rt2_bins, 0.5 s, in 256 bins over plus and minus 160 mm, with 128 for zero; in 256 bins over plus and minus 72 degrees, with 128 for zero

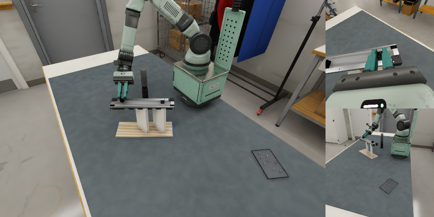R 486 -8 977, 48 73 -49, 84 -55 0, 18. Camera 703 676 1482, -42 -64 -65, -84 55 0

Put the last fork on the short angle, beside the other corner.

0 129 128 124 129 128 128 255
